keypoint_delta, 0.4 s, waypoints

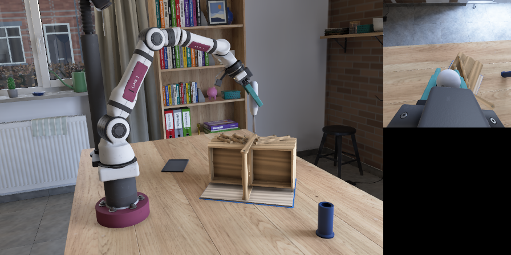R 237 222 1263, 54 84 5, 9 0 -100, 33. Camera 523, -1 23 97, 100 6 0

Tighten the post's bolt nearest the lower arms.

R500505500503500468497500533
